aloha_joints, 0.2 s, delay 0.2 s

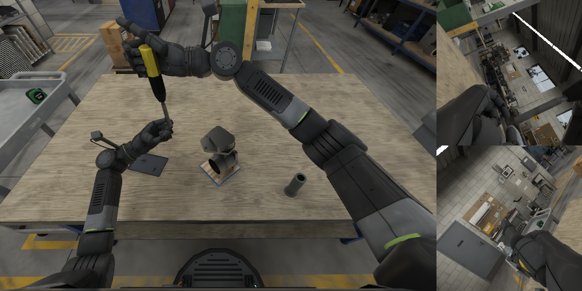R joints 71 9 -57 86 109 -34 52, 435 204 1243, -57 82 0, 82 57 0, 0, tips 66 95 80, 22 48 75, 5 45 76, -11 44 76, -29 47 75. L joints 12 14 6 89 114 -65 18, 467 148 1014, -15 -93 32, -99 16 1, 7, tips 17 -31 107, 18 -63 108, 7 -44 74, -10 -40 65, -22 -39 59. Torso joints 327. Base. Head 0 50. Camera 79 1 1413, 63 0 -78, 0 -100 0
[0.203, 0.244, 0.104, 1.559, 1.988, -1.134, 0.307, 0.07, 0.017, -0.031, 0.107, 0.018, -0.063, 0.108, 0.007, -0.044, 0.074, -0.010, -0.040, 0.065, -0.022, -0.039, 0.059, 1.231, 0.158, -0.988, 1.499, 1.902, -0.593, 0.902, 0.00, 0.066, 0.095, 0.080, 0.022, 0.048, 0.075, 0.005, 0.045, 0.076, -0.011, 0.044, 0.076, -0.029, 0.047, 0.075, 0.327, 0.000, 0.000, 0.000, 0.000, 0.871]

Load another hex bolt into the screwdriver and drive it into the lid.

[0.275, 0.351, 0.099, 1.464, 1.959, -1.235, 0.237, 0.07, 0.017, -0.032, 0.106, 0.018, -0.063, 0.108, 0.007, -0.044, 0.074, -0.010, -0.041, 0.065, -0.022, -0.040, 0.059, 1.229, 0.172, -0.983, 1.507, 1.906, -0.603, 0.899, 0.00, 0.065, 0.096, 0.079, 0.022, 0.048, 0.072, 0.005, 0.045, 0.072, -0.012, 0.045, 0.072, -0.029, 0.047, 0.074, 0.327, 0.000, 0.000, 0.000, -0.001, 0.871]
